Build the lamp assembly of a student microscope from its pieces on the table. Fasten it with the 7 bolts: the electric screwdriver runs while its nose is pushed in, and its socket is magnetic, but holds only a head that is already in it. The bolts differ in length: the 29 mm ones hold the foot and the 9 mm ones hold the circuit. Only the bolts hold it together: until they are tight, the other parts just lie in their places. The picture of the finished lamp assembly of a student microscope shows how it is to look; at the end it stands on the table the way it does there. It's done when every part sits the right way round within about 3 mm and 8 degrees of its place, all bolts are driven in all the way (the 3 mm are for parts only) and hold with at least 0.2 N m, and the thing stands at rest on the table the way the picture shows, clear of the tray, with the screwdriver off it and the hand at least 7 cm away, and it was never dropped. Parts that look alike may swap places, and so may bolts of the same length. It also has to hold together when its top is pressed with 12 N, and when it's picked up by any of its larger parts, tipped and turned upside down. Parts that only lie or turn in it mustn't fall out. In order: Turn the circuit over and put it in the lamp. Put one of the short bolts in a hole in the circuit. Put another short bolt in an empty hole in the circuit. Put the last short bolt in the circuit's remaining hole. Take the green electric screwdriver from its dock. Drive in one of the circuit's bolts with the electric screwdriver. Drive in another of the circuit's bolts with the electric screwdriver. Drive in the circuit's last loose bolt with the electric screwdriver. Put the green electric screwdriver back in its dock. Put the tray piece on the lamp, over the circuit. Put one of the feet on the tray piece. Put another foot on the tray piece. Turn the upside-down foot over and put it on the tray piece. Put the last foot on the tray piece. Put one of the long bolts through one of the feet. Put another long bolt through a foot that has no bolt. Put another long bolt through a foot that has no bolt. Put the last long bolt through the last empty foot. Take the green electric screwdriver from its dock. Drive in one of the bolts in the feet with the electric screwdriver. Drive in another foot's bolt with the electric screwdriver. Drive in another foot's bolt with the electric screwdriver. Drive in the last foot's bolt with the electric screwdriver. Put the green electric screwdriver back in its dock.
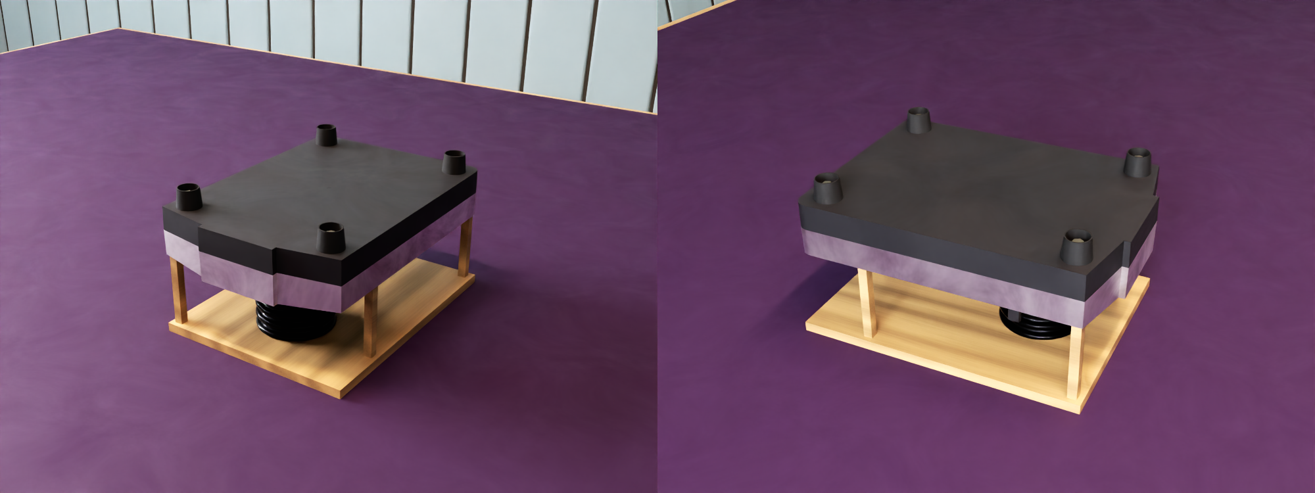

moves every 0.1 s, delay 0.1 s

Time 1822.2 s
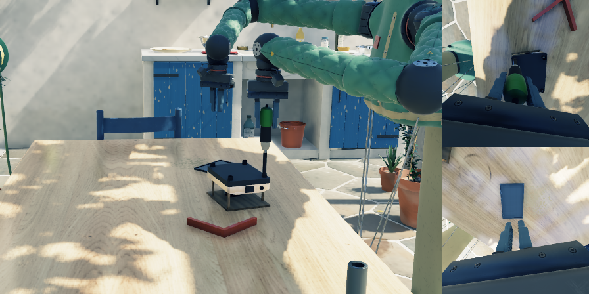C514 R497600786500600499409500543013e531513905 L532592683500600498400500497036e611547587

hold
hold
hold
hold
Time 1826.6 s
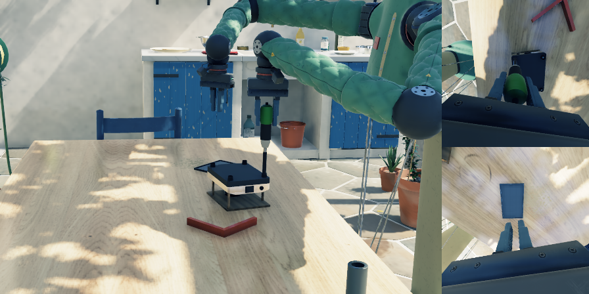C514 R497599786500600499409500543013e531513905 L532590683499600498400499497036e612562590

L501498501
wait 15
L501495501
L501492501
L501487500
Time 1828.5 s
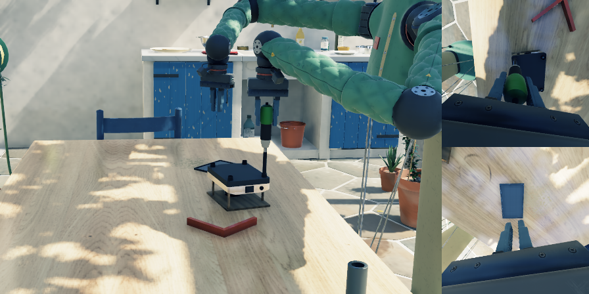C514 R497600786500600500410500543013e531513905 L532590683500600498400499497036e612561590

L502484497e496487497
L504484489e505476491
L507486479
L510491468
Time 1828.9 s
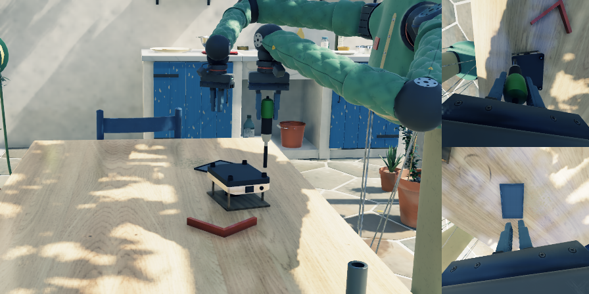C514 R497600786500600499409500543013e531513905 L533585681499600498400499497036e613555588

L512495461
L513497456
L513499455
L513498454
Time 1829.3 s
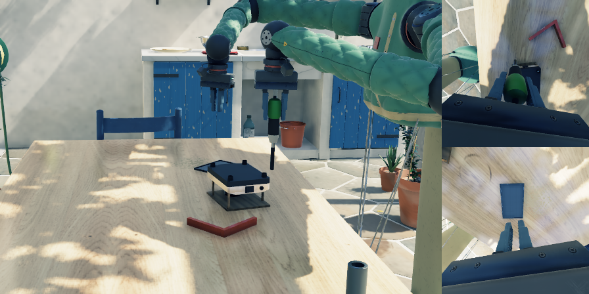C514 R497600786500600500409500543013e531513905 L537583664499600498400499497036e629547581

L512497455
L512498456
L513498455
L514498455
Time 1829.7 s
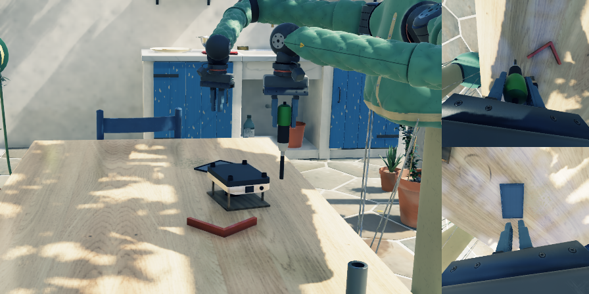C514 R497600786500600499410500543013e531513905 L542583643500600498400500497036e648537576

L514498455
L513498455
L512498456
L511497456
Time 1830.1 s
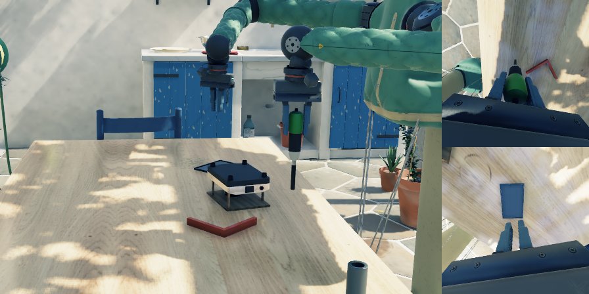C514 R497600786500600499409500543013e531513905 L547584622500600498400500497036e664527575

L512497455
L513498456
L513498454
L513497455
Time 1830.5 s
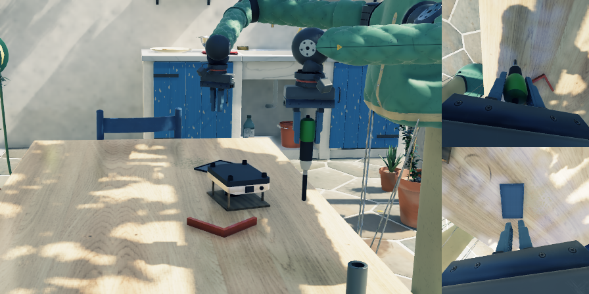C514 R497600786500600499409500543013e531513905 L551584602500600498400500497036e675518576

L513497455
L513498456
L513498455
L514498455
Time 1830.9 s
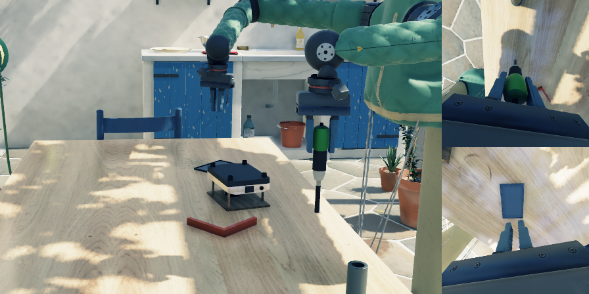C514 R497600786500600500409500543013e531514905 L556584581500600498400500497036e682512577

L514498455
L514498454e500504500
L514498455
L514497455
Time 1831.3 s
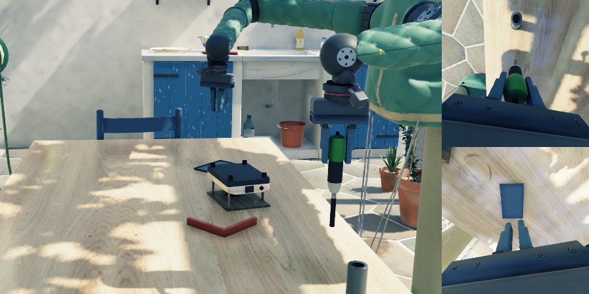C514 R497600786500600499409500543013e531514905 L561585560500600498400500497036e685509578

L513496455
L512499458
L511501462
L509505472
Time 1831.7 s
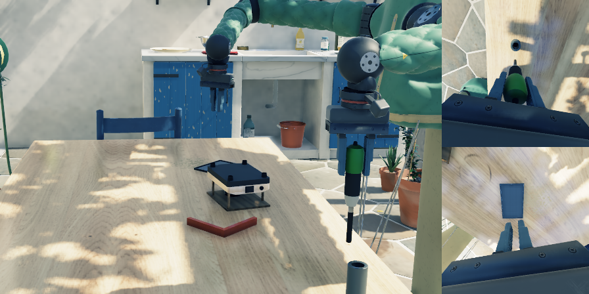C514 R497600786500600500409500543013e531514905 L566585540500600498400500497036e686509578

L506510482
L503516492
L501520499
L501523501
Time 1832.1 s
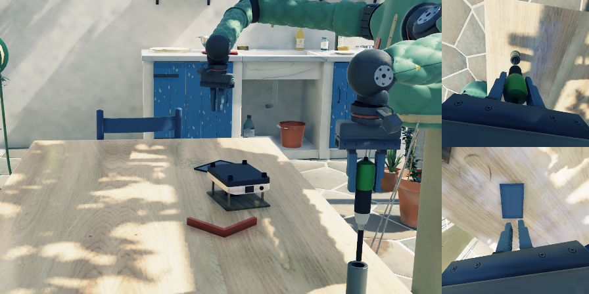C514 R497600786500600500409500543013e532514905 L568591530500600498400500497036e684510578

L501524501
L501524501
L501523501
L501518502
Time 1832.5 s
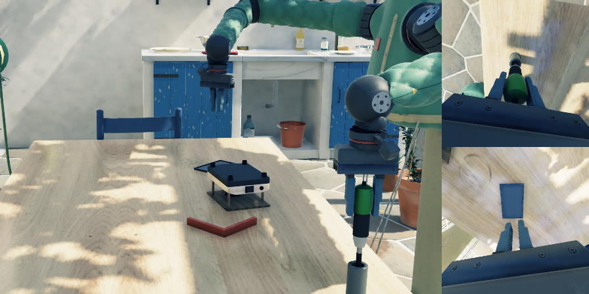C514 R497600786500600500410500543013e532514905 L568603530500600498400500497036e682513577

L501515502
L501510501
L501506501
L501502501
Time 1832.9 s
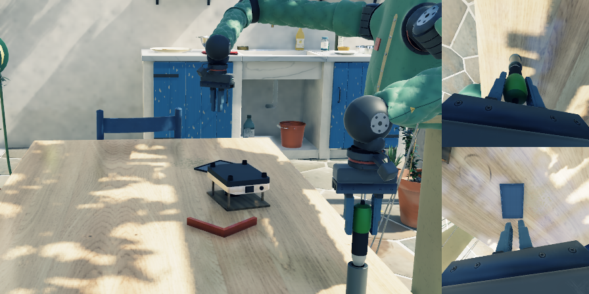C514 R497600786500600500409500543013e532514905 L568611530500600498400500497036e680515576

L501500502
hold
L501497501
hold
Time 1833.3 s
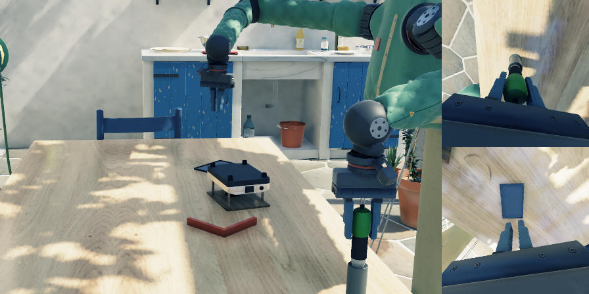C514 R497600786500600500409500543013e532514905 L568613530500600498400500497036e680515576

hold
hold
hold
hold
L501498501500500500523
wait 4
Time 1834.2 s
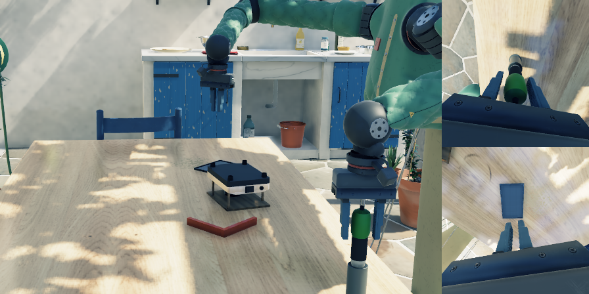C514 R497600786500600500409500543013e532514905 L568613530500600498400500497059e679515576

hold
L501498501
L501494501
L501489501
L501482501
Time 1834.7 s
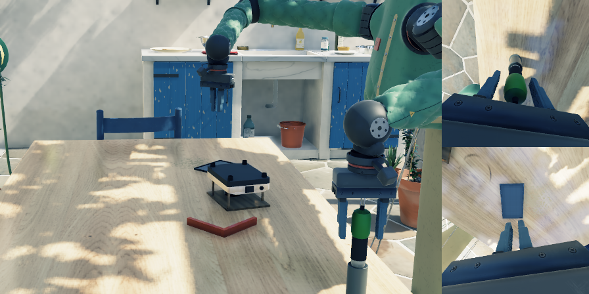C514 R497600786500600500409500543013e531514905 L568612530500600498400500497059e680515576

L501475502
L501468502
L501465502
L501466501
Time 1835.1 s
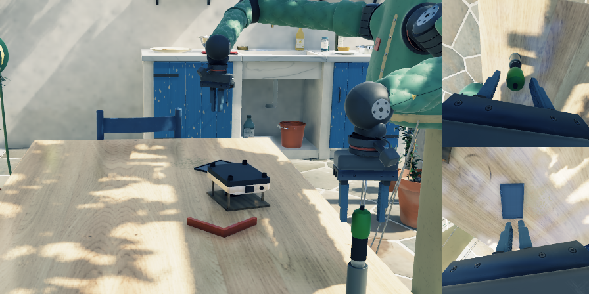C514 R497600786500600500409500543013e531514905 L568602530500600498400500497059e682512577

L502470500
L501478501
L501486501
L501493501
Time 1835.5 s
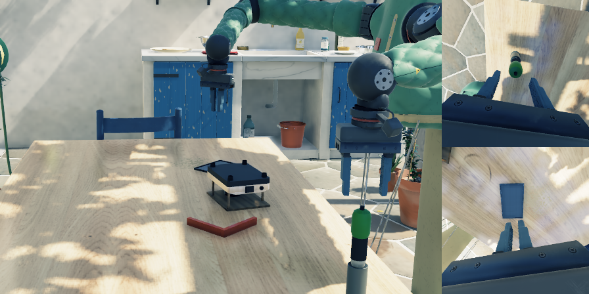C514 R497600786500600500409500543013e531514905 L568590530500600498400500497059e684510578

L501496501
hold
hold
hold
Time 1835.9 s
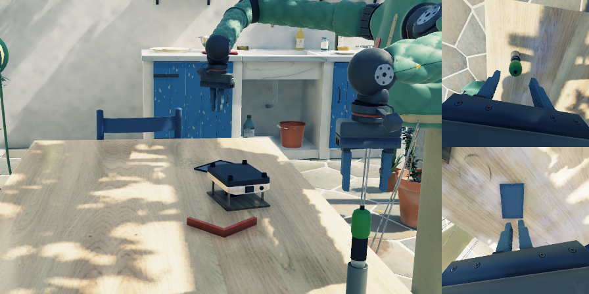C514 R497600786500600500409500543013e531514905 L568589530500600498400500497059e684510578

hold
hold
hold
hold
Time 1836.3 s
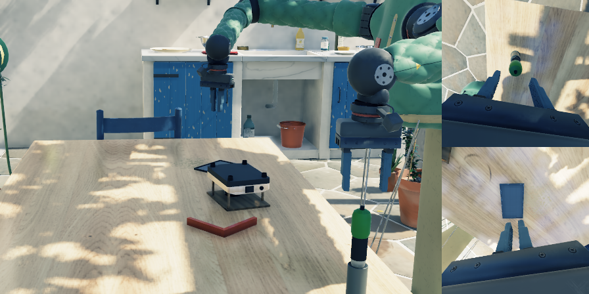C514 R497600786500600500409500543013e531514905 L568589530500600498400500497059e684510578

hold
hold
hold
hold
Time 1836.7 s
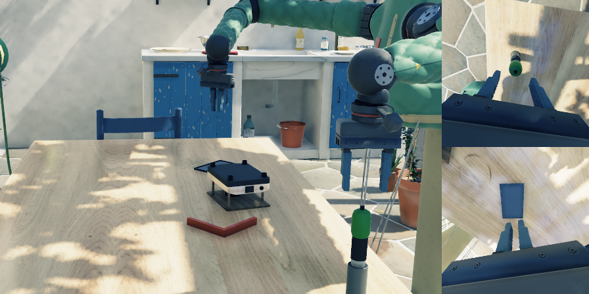C514 R497600786500600500409500543013e531514905 L568589530500600498400500497059e684510578

done
